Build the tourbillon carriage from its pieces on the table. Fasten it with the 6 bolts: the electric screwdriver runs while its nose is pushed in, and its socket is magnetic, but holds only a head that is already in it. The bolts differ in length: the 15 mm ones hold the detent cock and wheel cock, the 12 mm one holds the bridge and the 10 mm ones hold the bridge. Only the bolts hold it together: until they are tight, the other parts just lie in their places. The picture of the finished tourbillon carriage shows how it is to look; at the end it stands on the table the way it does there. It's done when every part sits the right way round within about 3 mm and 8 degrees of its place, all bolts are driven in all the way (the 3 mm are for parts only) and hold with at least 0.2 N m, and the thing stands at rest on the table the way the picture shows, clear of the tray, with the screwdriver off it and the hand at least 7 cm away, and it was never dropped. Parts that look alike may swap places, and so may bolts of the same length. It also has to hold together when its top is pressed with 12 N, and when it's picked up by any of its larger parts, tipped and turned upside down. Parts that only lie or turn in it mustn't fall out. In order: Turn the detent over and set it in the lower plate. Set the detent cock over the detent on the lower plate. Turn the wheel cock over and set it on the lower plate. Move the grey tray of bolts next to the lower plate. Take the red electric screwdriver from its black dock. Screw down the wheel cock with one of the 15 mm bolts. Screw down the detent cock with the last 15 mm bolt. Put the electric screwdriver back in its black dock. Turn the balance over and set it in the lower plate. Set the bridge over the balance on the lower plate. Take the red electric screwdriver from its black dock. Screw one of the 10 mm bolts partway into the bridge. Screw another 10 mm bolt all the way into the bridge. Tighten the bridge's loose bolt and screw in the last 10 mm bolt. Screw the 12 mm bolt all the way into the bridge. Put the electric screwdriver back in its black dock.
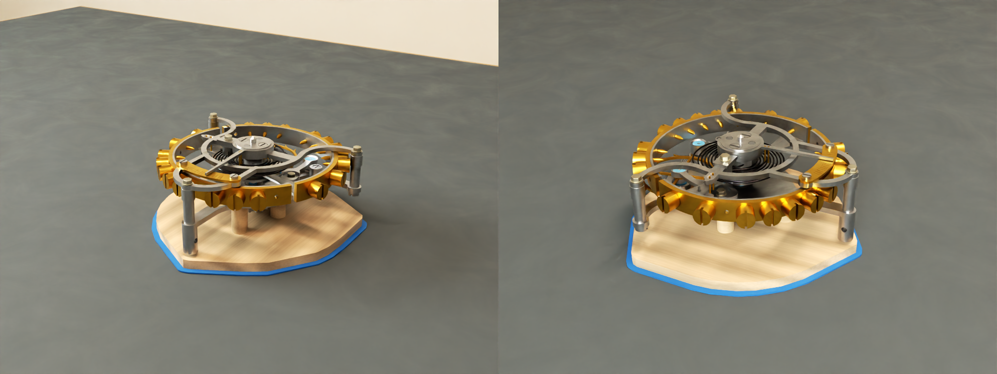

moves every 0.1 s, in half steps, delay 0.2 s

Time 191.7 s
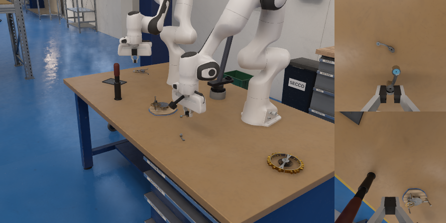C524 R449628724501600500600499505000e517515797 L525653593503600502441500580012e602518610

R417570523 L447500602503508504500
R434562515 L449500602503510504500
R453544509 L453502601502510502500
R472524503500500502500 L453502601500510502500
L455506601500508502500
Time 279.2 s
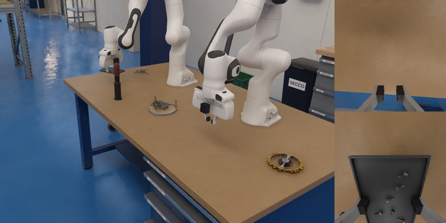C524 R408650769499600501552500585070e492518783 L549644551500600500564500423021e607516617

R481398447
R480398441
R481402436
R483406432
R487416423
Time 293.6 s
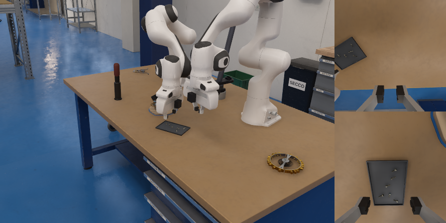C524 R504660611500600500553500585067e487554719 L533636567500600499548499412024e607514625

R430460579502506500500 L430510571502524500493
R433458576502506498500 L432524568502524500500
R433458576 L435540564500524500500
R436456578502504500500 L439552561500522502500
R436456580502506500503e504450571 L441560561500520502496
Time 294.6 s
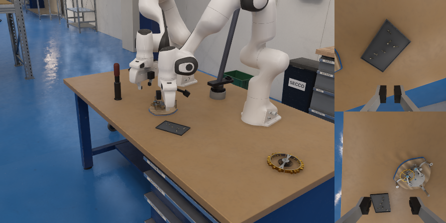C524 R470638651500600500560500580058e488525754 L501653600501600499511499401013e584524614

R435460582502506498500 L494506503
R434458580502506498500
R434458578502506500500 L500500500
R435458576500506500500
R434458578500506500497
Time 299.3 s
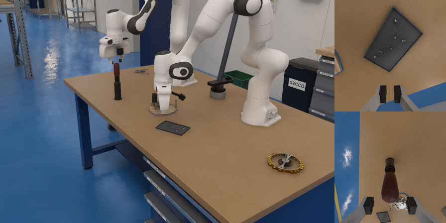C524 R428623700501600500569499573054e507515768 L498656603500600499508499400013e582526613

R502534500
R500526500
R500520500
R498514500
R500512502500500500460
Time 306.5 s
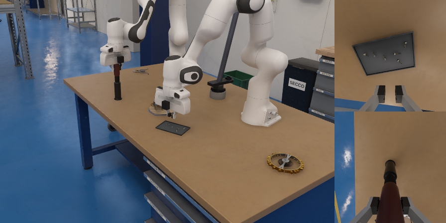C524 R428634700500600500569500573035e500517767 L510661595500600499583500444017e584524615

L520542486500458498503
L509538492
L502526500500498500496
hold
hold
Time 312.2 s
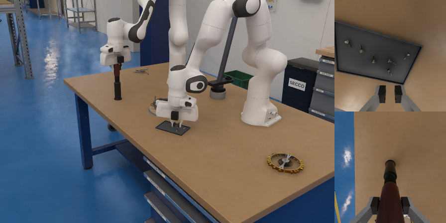C524 R428634700500600500569500573035e500517767 L515670592501600500597499474015e578528612

L503514504500474500500
L502512502500476500500
L502510502500478500500
L500510502500480502500
L500510500500482500500
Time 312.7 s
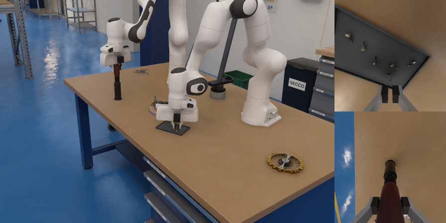C524 R428634700500600500569500573035e500517767 L515673593501600500600499496007e575530613

L502512500500490500500
L500510500
L502510500
L500508500500500500500
L500506500
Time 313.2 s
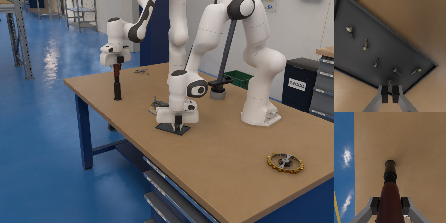C524 R428634700500600500569500573035e500517767 L516676593500600500600500507007e574531613

hold
L500502500
L500502500
hold
L500502500
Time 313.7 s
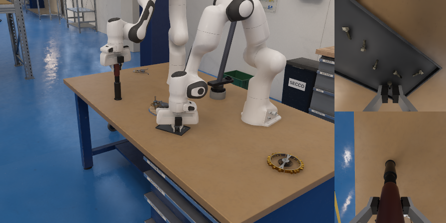C524 R428634700500600500569500573035e500517767 L516677593500600500600500507007e572532613

hold
L500504500
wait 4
Le491502518
hold
hold
R500500500 L500502500
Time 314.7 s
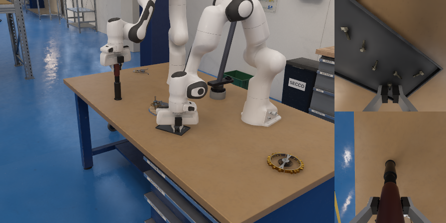C524 R428634700500600500569500573035e500517767 L516677593500600500600500507008e572532614

L500500500
hold
L500500500500500500497
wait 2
L498500500500500500497
hold
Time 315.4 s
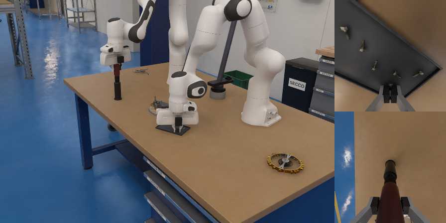C524 R428634700500600500569500573035e500517767 L516677593500600500600500507003e571532615

hold
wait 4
Le498500509
hold
hold
hold
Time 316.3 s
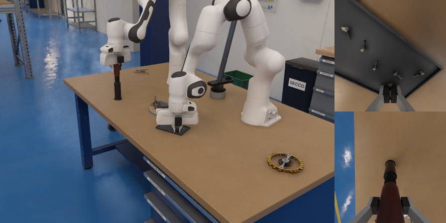C524 R428634700500600500569500573035e500517767 L515677593500600500600500507002e571532616

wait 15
R500496500 L500496500
R500482502 L500480500
R500462502 L500460500
R500434498 L503434504502492502500
R499416496 L506424511507484505500
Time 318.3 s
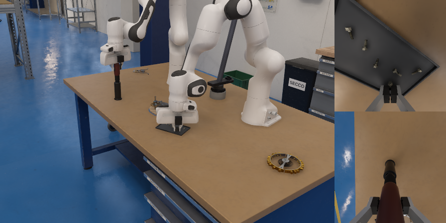C524 R428630701500600500569500573035e503516768 L516673593500600500600500507002e574530617

R499420496 L505440515519476513500
R500438500 L508468519529472521500
R498448500 L510484518533468524500
R500444500 L507486517538472525500
R502442498 L505488517544478526500
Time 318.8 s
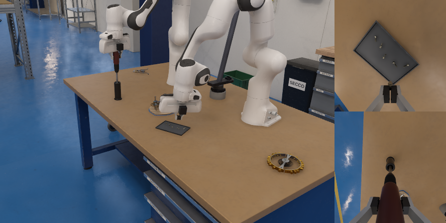C524 R428613700500600500569500573035e513514770 L517661597485598516595510529002e587522618

R502440498 L503490518546480528500
R507442493 L502490518551480531500
R528450468500504500500 L503486518564480536500
R554462441e525502493 L504480520578478544500
R573478425502504500500 L501476524587480546500
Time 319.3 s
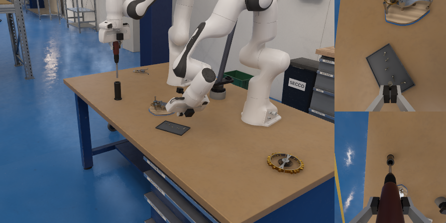C524 R430599698500600499569500572035e520514771 L518658602455575548583516553002e592521611

R577490424500506500500 L498476529586484544500
R577498424500506498500 L487482537572492537500e487562394
R576498422500504498500 L478490541554496526500
R578500421500504500500 L471498538531498514500
R578500421500504500500 L475502529
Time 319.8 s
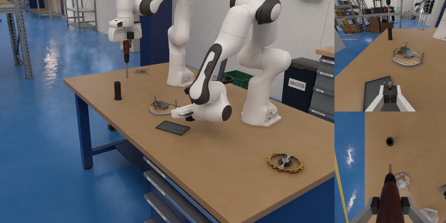C524 R450596678500600500573499568035e523514769 L515653610432516571572502569002e591532589

R578498421498504500500 L487502517
R579496423498504498500
R578496421498506498500
R576496420500506498500
R578496419500504500500
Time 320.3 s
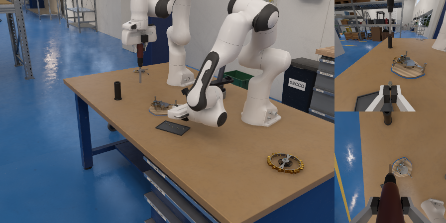C524 R470596658500600500576500565035e517515765 L512653614431511571572500570002e588535587

R578494421500504500500 L500500500
R578496421500504498500
R577498424500504498500e442526452
R581500423500504500500
R580498421498506500500
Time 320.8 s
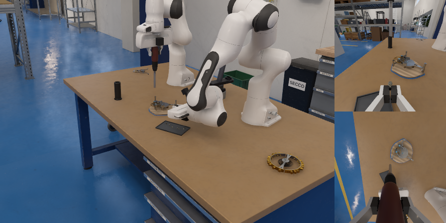C524 R490595637501600501579499561035e504519754 L512653614431511572572500569002e588535587

R580496419498506498500
R574498420
R566506430500502500500
R550516445500504500500
R526526468
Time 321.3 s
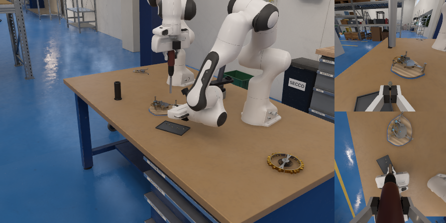C524 R510595617501600501582499557035e497531736 L512653614431511572572500569002e588535587

R508528488
R498518498
hold
R500498500
hold
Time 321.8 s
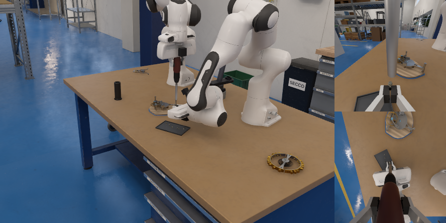C524 R514600613501600500583499556035e497534732 L512653614431511572572500569002e588535587

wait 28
R498502500
R494510503
R493516504
R494516501
R498512500
R500510500
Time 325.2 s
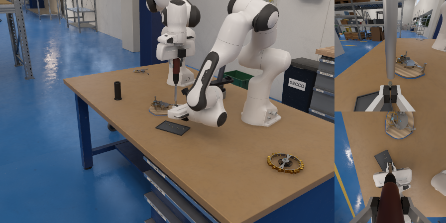C524 R513603614501600500583499556035e497534732 L512653614431511572572500569002e588535587

hold
R500502500
hold
hold
hold
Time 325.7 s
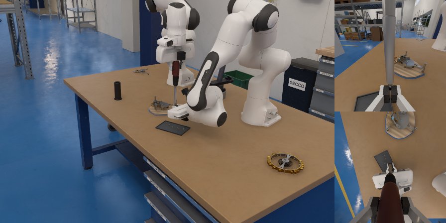C524 R512605614501600500583499556035e496535732 L512653614431511572572500569002e588535587

Re509496502
hold
hold
hold
hold
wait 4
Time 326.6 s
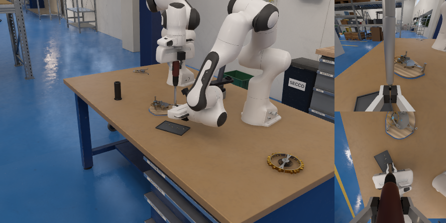C524 R512605614501600500583499556035e497534732 L512653614431511572572500569002e588535587

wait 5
R500500500
R500502500
R500506500
R500506500
R500508500
R500508500
R500512500
R500512500
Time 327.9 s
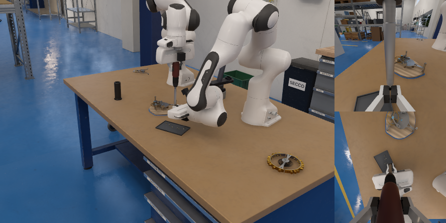C524 R512606614501600500583499556035e497535731 L512653614431511571572500569002e588535587

R500512500
hold
hold
hold
hold
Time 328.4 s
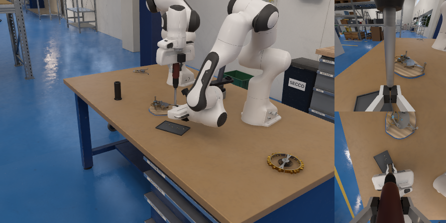C524 R513607614501600500583499556035e497535731 L512653614431511572572500569002e588535587

R498504502
R498502502
R498500500
hold
R500504500
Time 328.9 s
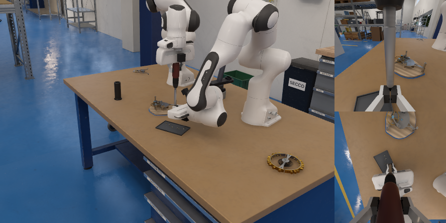C524 R512607614501600500583499556035e497535731 L512653614431511572572500569002e588535587

hold
hold
Re525490501
hold
R500504502
R500510502
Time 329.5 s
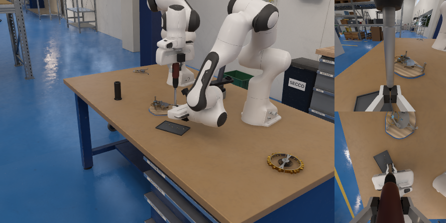C524 R512607614501600500583499556035e500533731 L512653614431511572572500569002e588535587

R498510500
hold
R498508500
hold
hold
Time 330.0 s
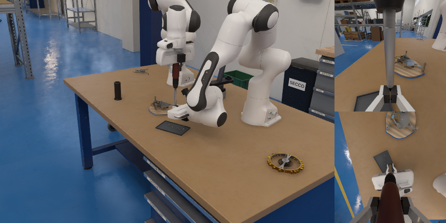C524 R512608614501600500583499556035e500534731 L512653614431511572572500569002e588535587

hold
R500504500
R500502500
R500500500
hold
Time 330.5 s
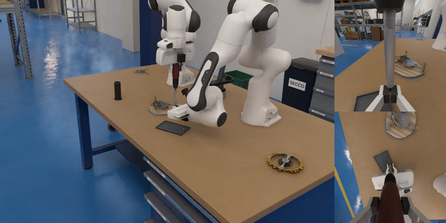C524 R513607614501600500583499556035e500533731 L512653614431511572572500569002e588535587

hold
hold
hold
Re511496502
hold
L500498500500500500514
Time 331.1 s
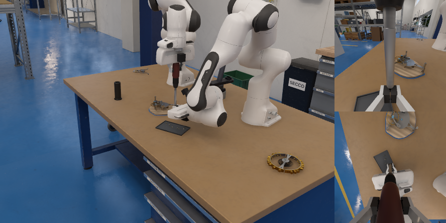C524 R512607614501600500583499556035e501533731 L512653614431511572572500569001e588535587

R498500500 L500498500500500500513
R498498500
hold
R500494500
R500494500
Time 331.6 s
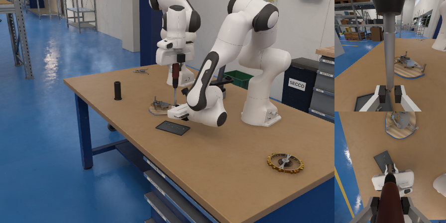C524 R512608614501600500583499556035e502533731 L512653614431511572572500569014e588535587

R500492500
R500486500
R500478500
R500468500
R500468500
